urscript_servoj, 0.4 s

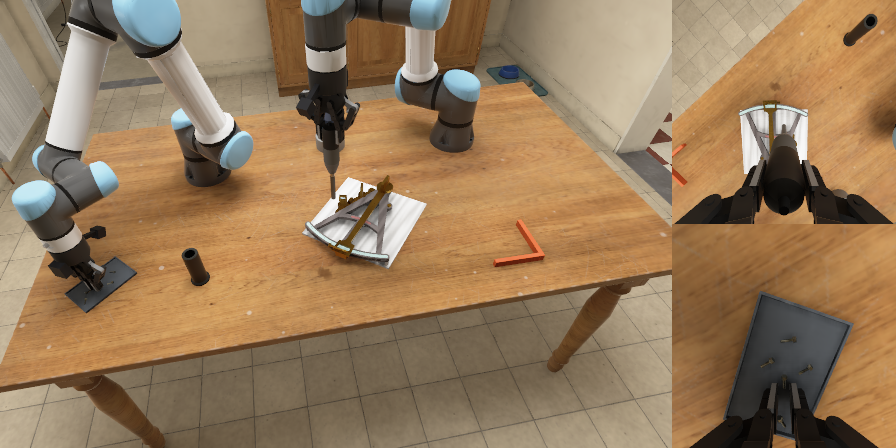R joints -47 17 123 141 90 -20, 484 -684 793, 2 -2 -100, 45 89 -1, 12. L joints 39 14 73 87 90 -1, 441 -60 1116, 0 0 -100, -64 -76 0, 37. Camera 1204 -166 1625, -69 10 -72, 17 98 -3
servoj([-0.8249, 0.2928, 2.1459, 2.4572, 1.5638, -0.3541]) # right
rq_move(219) # right
servoj([0.6789, 0.2475, 1.2711, 1.5266, 1.5694, -0.0218]) # left
rq_move(145) # left

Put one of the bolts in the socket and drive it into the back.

servoj([-0.8249, 0.2974, 2.1477, 2.4639, 1.5640, -0.3540]) # right
servoj([0.6792, 0.2478, 1.2679, 1.5236, 1.5699, -0.0216]) # left
rq_move(175) # left
